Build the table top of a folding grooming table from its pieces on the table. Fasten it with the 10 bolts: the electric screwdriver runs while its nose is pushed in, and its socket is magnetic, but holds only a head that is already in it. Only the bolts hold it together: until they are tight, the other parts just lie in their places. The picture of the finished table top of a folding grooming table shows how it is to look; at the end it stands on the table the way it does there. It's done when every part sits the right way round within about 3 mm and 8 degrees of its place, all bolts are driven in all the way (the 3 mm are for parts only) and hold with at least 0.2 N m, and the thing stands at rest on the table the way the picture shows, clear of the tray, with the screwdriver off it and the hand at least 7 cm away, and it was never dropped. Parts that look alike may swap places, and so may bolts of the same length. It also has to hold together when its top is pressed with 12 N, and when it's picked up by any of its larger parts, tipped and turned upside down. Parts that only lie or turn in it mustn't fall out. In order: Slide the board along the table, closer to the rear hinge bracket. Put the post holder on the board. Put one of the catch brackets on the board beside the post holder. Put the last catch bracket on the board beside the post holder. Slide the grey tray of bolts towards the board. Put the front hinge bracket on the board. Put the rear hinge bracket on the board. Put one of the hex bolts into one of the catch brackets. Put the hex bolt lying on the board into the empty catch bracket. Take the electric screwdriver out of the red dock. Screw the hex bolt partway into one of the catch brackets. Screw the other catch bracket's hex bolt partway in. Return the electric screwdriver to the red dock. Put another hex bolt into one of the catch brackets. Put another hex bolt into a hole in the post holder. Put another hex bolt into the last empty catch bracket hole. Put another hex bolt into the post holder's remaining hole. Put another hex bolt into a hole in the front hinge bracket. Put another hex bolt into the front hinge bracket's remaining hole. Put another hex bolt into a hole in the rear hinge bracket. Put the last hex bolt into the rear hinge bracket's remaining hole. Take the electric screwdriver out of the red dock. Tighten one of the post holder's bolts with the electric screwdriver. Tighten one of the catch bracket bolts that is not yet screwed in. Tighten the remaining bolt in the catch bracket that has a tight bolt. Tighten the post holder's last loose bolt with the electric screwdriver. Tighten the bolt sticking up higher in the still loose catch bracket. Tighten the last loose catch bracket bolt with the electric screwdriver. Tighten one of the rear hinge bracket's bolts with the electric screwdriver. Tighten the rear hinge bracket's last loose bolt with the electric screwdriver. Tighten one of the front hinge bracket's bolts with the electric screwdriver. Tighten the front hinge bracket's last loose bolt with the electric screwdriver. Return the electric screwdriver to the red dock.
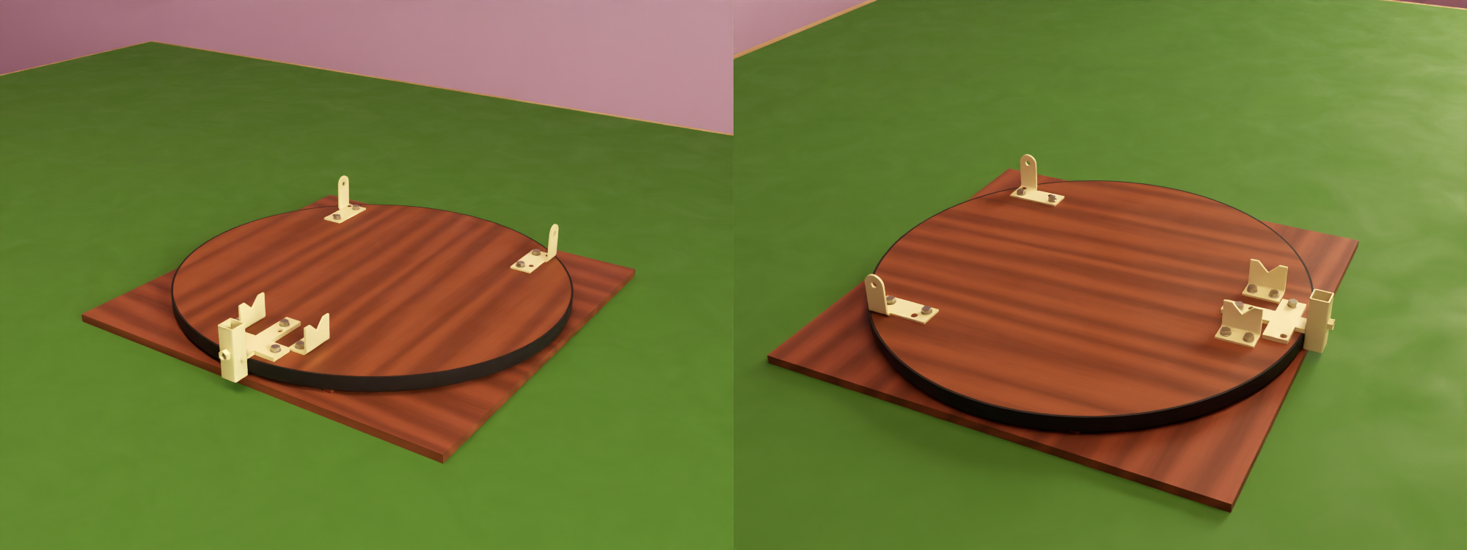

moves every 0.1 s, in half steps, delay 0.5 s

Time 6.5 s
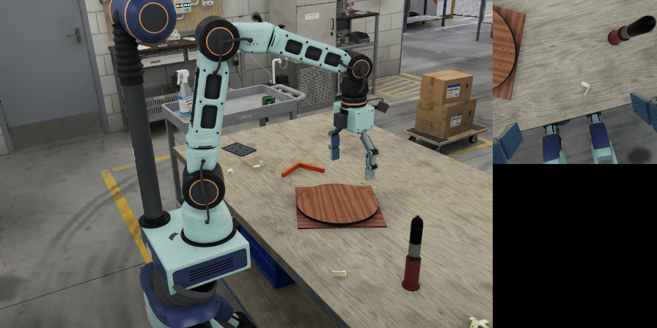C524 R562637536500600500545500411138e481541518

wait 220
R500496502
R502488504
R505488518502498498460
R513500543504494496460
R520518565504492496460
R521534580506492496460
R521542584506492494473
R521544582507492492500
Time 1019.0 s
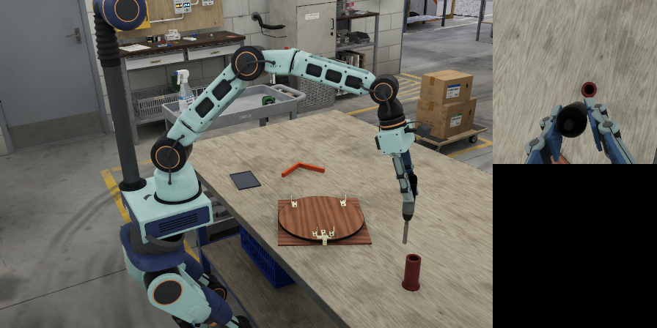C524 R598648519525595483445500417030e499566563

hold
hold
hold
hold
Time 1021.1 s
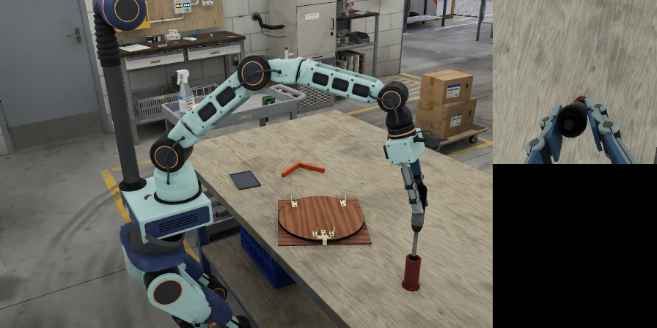C524 R600651510525595482442500419030e504571558

R500536502
R500530500
R500526500
R500520500
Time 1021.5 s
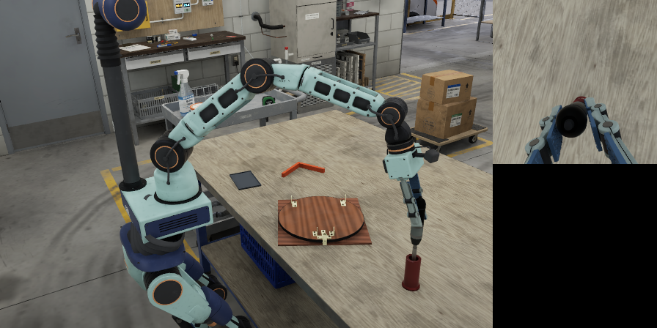C524 R600662510525595482442500419030e505574557

R500516500
R498510500
R498506500
hold
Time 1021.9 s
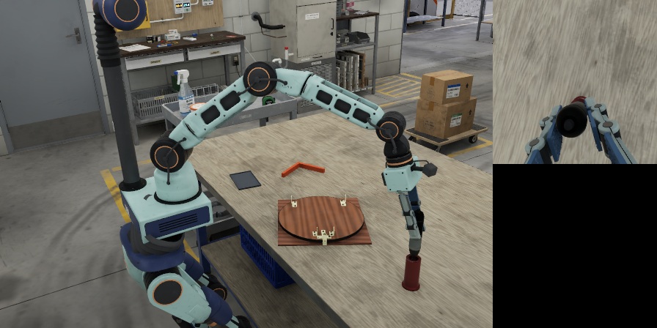C524 R600670511525595482442500419030e507576557

hold
hold
hold
hold
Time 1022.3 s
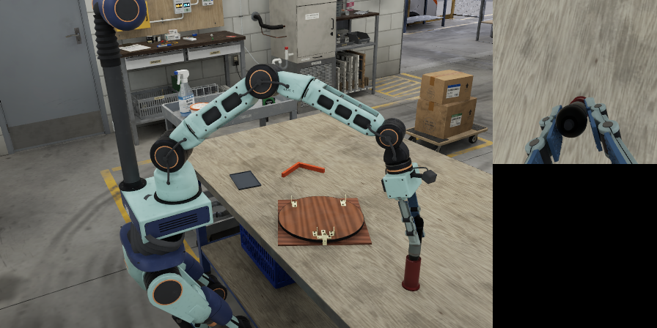C524 R600675510525595482442500419030e508577557

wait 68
R500498500502500500530
R500500500
hold
hold
hold
R496500502
R490496505
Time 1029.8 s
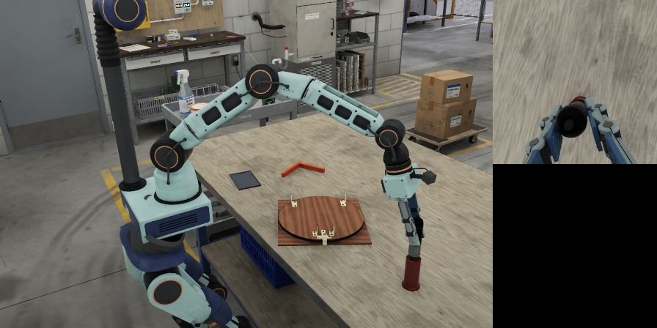C524 R600675510525595483442500419034e508577557

R481490515
R470484522
R462478528
R460468529
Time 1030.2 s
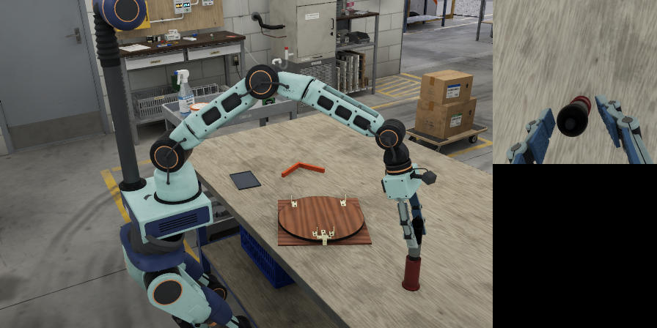C524 R600675510525595483442501419060e508577557

R462458530
R468450524
R477456515
R483468511500500502500
